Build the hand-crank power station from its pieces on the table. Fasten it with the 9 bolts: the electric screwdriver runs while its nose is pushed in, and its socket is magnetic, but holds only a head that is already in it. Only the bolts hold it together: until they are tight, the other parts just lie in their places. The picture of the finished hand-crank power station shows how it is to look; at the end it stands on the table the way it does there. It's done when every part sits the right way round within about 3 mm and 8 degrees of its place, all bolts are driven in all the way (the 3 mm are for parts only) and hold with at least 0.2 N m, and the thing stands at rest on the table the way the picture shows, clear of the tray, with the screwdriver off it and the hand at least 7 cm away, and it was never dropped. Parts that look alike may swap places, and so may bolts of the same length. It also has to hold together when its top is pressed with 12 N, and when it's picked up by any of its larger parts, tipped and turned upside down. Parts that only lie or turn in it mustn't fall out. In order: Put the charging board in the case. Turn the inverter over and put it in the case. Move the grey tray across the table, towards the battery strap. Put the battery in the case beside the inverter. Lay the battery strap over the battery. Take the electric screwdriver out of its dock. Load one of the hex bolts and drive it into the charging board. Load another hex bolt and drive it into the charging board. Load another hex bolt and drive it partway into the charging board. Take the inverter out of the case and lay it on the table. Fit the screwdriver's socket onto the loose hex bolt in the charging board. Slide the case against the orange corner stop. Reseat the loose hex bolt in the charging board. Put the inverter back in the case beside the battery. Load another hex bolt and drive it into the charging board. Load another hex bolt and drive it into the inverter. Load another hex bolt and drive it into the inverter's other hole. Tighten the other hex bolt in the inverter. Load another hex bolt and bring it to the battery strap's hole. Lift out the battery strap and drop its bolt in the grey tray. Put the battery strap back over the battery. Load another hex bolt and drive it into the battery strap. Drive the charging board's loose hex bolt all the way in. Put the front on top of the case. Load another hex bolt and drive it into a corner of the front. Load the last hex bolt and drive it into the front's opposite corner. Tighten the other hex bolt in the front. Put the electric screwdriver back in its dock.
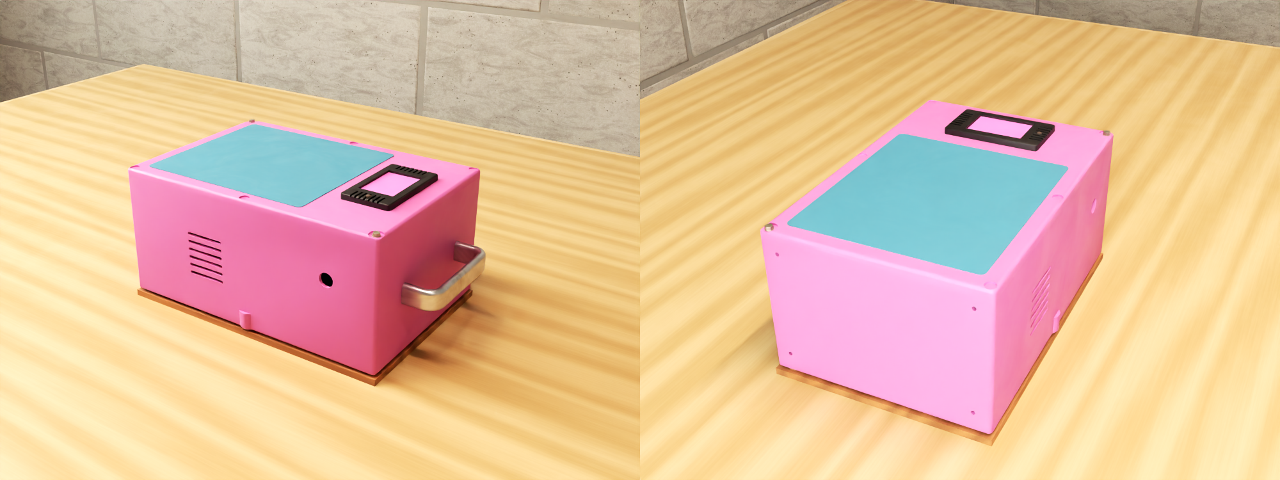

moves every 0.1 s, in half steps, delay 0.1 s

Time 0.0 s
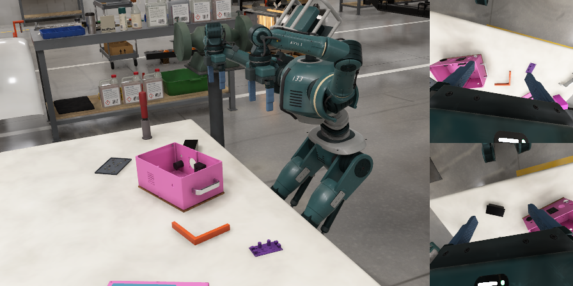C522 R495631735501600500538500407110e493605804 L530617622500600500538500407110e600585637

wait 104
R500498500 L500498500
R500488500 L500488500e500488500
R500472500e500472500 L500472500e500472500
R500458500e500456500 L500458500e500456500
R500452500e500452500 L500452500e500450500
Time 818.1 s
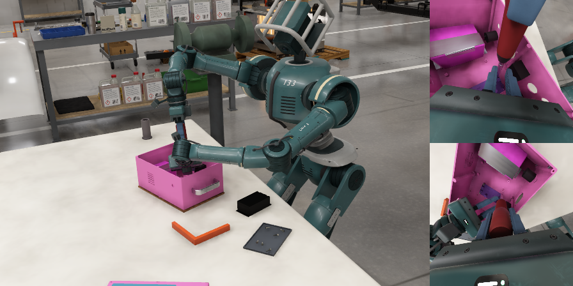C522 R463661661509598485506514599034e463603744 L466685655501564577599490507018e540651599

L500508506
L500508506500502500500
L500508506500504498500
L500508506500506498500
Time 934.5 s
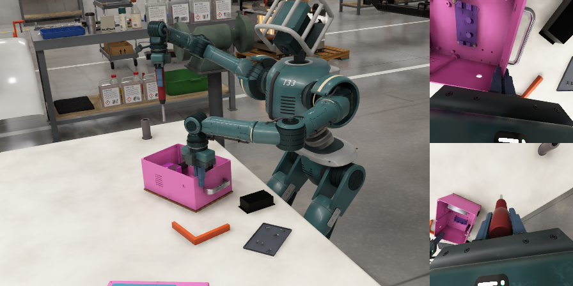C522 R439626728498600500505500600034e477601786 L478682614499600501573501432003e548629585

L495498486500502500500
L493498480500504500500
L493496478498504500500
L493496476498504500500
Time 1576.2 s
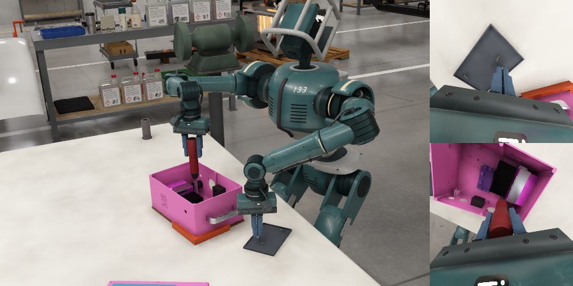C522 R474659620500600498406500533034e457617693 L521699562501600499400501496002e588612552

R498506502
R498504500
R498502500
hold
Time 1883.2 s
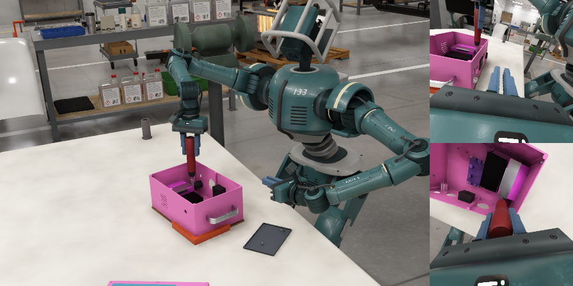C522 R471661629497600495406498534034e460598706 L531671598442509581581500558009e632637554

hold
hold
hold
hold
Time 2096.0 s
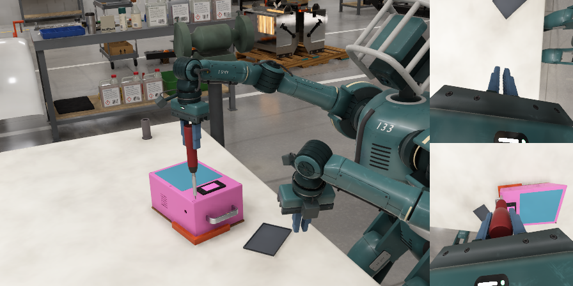C522 R477628568498600498432500573034e535593616 L541648488495595531599501514009e608618437

L520472405464500495500
L517476421470500495500
L512482442478502495500
R500498500 L507490466486502497500
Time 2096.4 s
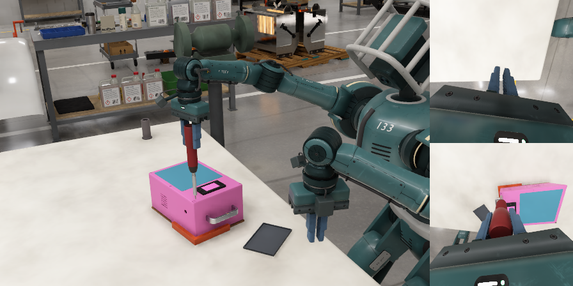C522 R477629568498600498432500573034e535593616 L546642468498600507599501515009e611615437

L503496486
hold
hold
hold
hold
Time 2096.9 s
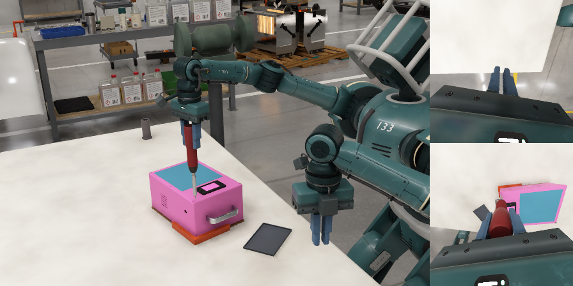C522 R477629568498600498432500573034e535593616 L547641464499600501599501514009e612614437

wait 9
R496498496
R494498494
R494500494
R496502496
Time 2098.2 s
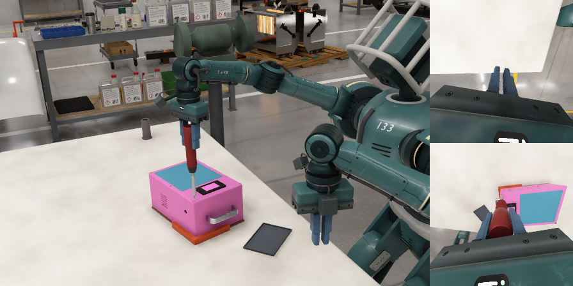C522 R476629568498600497432500573034e535593614 L547641464499600501599501514009e612614437

R498504498
R500504500
R500502500
R500502500
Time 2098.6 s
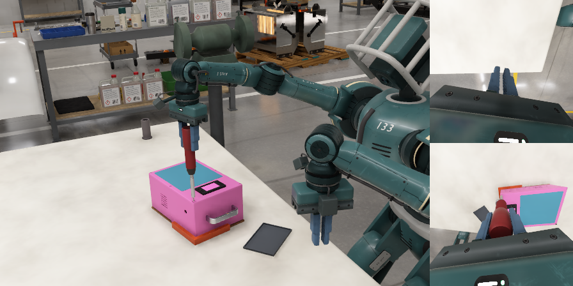C522 R476630567498600498432500573034e534594613 L547641464499600501599501514009e612614437

R500502500
R500502500
R500502500
R502504500
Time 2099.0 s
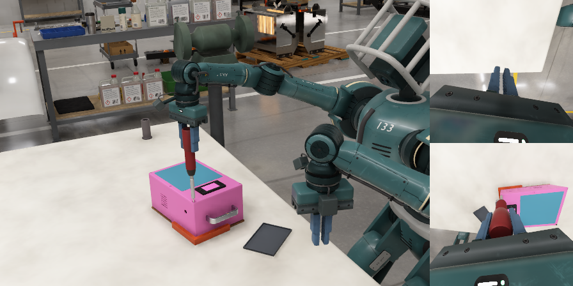C522 R475630567498600498432500573034e534594613 L547641464499600501599501514009e612614437

R500498500
R500498500
hold
hold
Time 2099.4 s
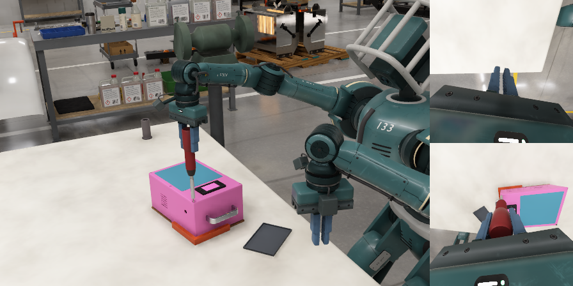C522 R475631567498600498432500573034e534594613 L547641464499600501599501514009e612614437

hold
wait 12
R500496500
hold
hold
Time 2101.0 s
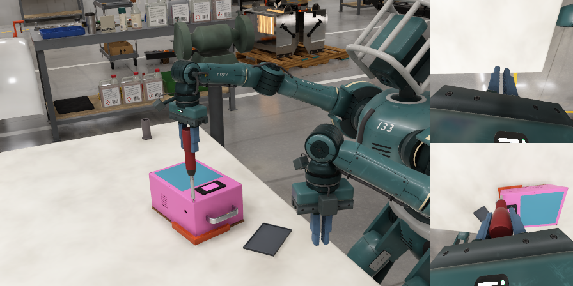C522 R475630567498600498432500573034e534594613 L547641464499600501599501514009e612614437

R500500500
R500502500
R500504500
R500498500
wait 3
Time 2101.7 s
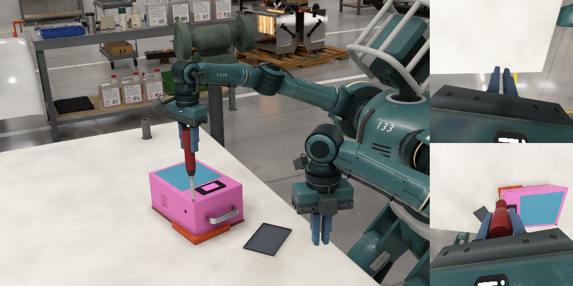C522 R475631567498600498432500573034e534594613 L547641464499600501599501514009e612614437

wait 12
R502496500
hold
hold
R500500500
R500502500
R500504500
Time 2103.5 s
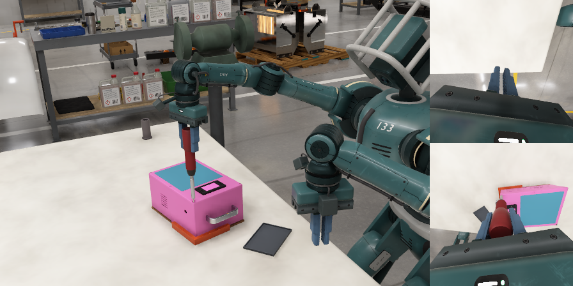C522 R476631567498600498432500573034e534594613 L547641464499600501599501514009e612614437

R500504500
R500504500
R500504500
R500504500
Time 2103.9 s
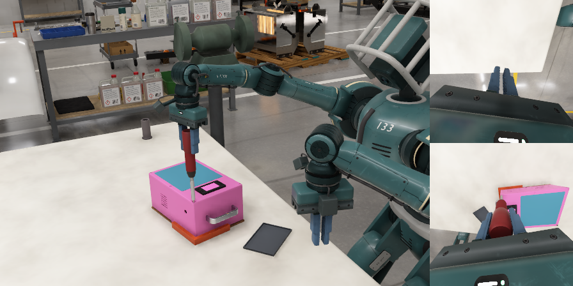C522 R475632567498600497432500573034e534595614 L547641464499600501599501514009e612614437

R502502500
R500498500
R500498500
hold
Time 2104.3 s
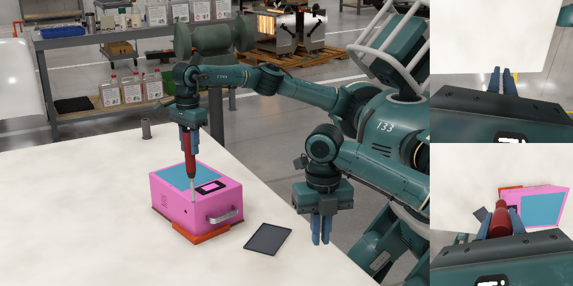C522 R475632567498600497432500573034e534595614 L547641464499600501599501514009e612614437

hold
hold
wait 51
R502502500
R502504500
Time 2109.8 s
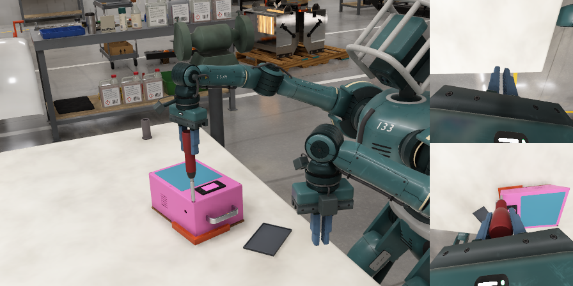C522 R475632567498600498432500573034e534595614 L547641464499600501599501514009e612614437

R500508500
R500510500500500498500
R500510500
hold
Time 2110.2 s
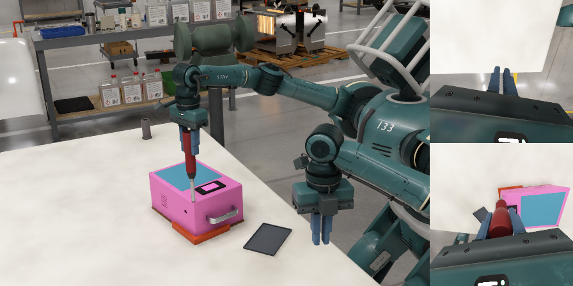C522 R476633567497600497432500573034e534595615 L547641464499600501599501514009e612614437

hold
hold
hold
hold
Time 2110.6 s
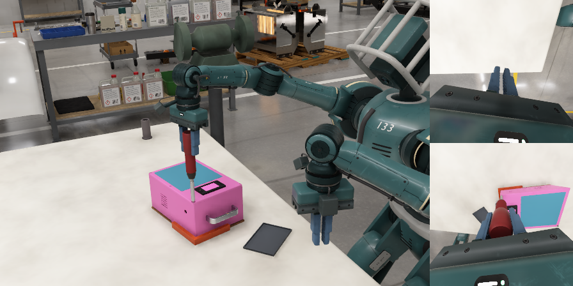C522 R476633567497600497432500573034e534595615 L547641464499600501599501514009e612614437

R500502500
R502498500
R502498498
R500500500
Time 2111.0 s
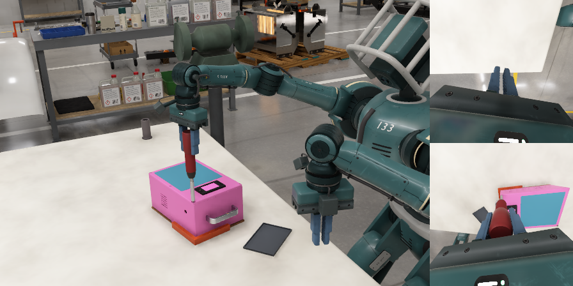C522 R476632567497600498432500573034e534595615 L547641464499600501599501514009e612614437

hold
R500498500
hold
hold
hold
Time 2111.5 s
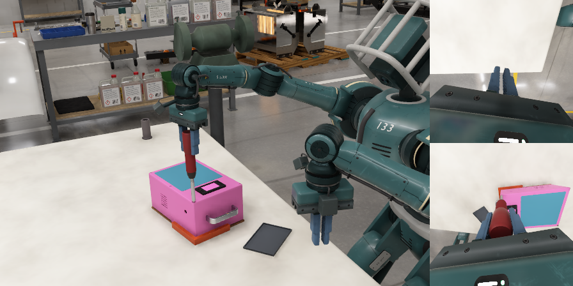C522 R476632567498600498432500573034e534595614 L547641464499600501599501514009e612614437

hold
hold
hold
R500500500
hold
R500502500
hold
R500498500
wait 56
R500502500
R500506500
R500510500
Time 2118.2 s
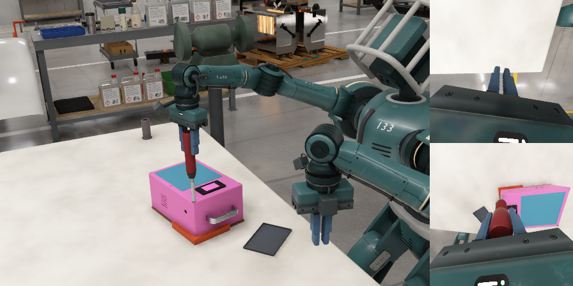C522 R476632567498600498432500573034e534595614 L547641464499600501599501514009e612614437

hold
hold
hold
R500508500
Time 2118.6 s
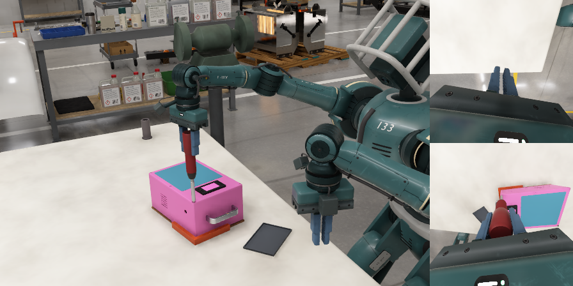C522 R476633567498600498432500573034e534595615 L547641464499600501599501514009e612614437

hold
hold
hold
hold
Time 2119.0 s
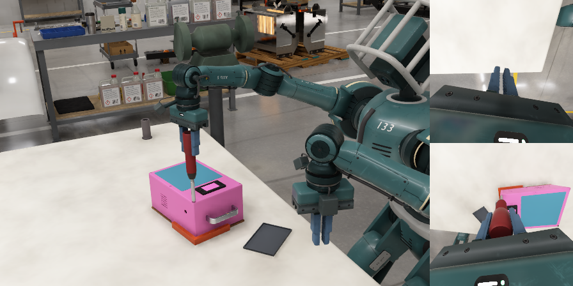C522 R476633567498600498432500573034e534595615 L547641464499600501599501514009e612614437

R500508500
hold
R498508500
R498508500
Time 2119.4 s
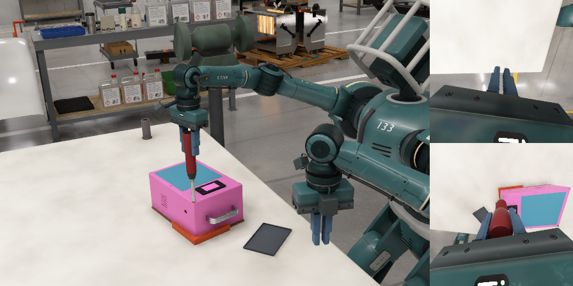C522 R476633567497600498432500573034e534595615 L547641464499600501599501514009e612614437

hold
hold
R500508500
R500510500
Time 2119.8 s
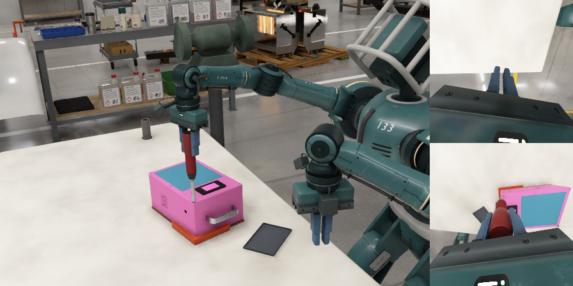C522 R476633567498600498432500573034e534595615 L547641464499600501599501514009e612614437

hold
R498508500
hold
hold
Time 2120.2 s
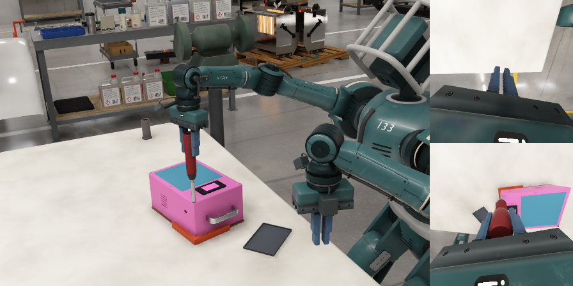C522 R476633567498600498432500573034e534595615 L547641464499600501599501514009e612614437

hold
R500508500
hold
hold
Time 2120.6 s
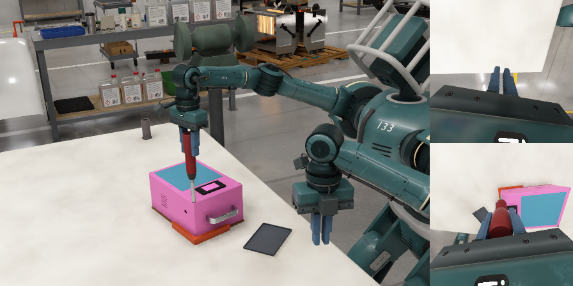C522 R476634567498600498432500573034e534595615 L547641464499600501599501514009e612614437

hold
Re490526502
hold
R498510500
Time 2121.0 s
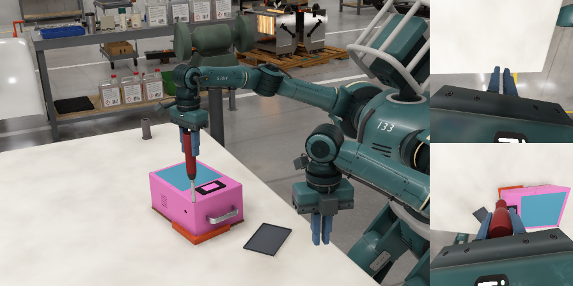C522 R476633567497600498431500573034e533597615 L547641464499600501599501514009e612614437

hold
hold
hold
R500510500
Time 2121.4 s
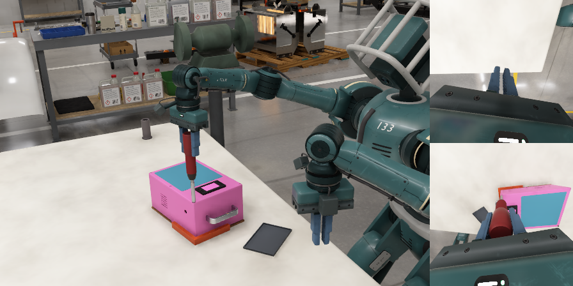C522 R476634567498600498432500573034e533598615 L547641464499600501599501514009e612615437

hold
hold
hold
hold
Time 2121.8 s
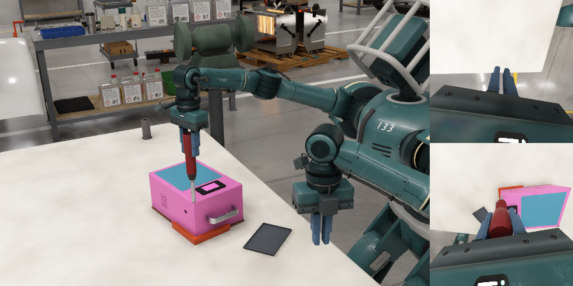C522 R476634567497600498432500573034e532598615 L547641464499600501599501514009e612615437

hold
R498510500
hold
hold
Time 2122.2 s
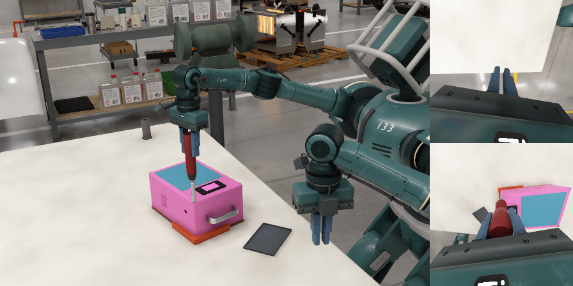C522 R476634567498600498432500573034e532598615 L547641464499600501599501514009e611615437

hold
hold
hold
R500510500
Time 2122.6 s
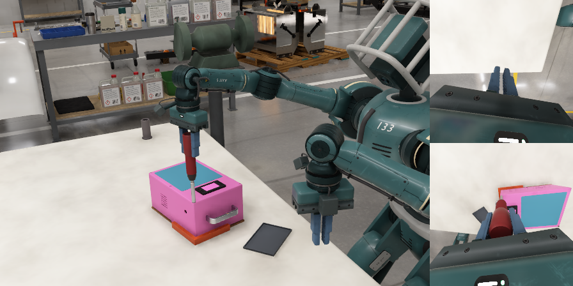C522 R476634567498600498432500573034e532598615 L547641464499600501599501514009e612615437

hold
hold
hold
hold
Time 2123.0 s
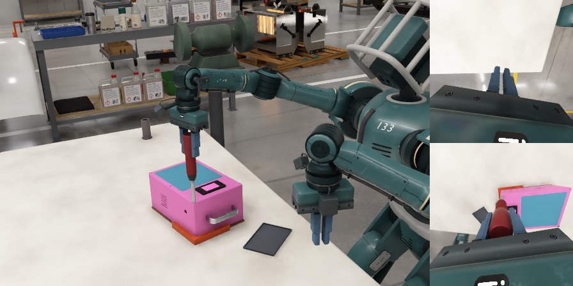C522 R476634567497600498432500573034e532598616 L547641464499600501599501514009e612615437

hold
hold
R498510500
hold
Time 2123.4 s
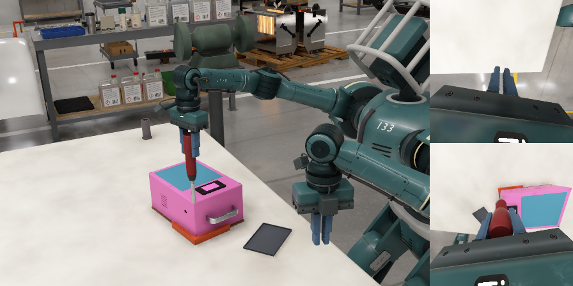C522 R476634567497600498431500573034e532598616 L547641464499600501599501514009e612615437

hold
hold
hold
hold
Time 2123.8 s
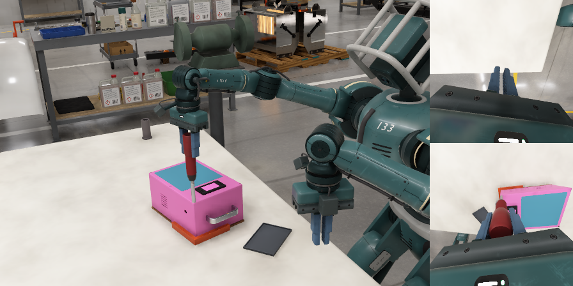C522 R476634567498600498432500573034e532598615 L547641464499600501599501514009e612615437

hold
hold
hold
hold
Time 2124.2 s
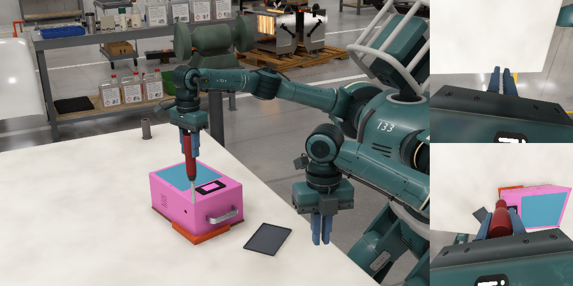C522 R476634567498600498432500573034e532598615 L547641464499600501599501514009e612615437

Re494518502
hold
R500508500
R500500500
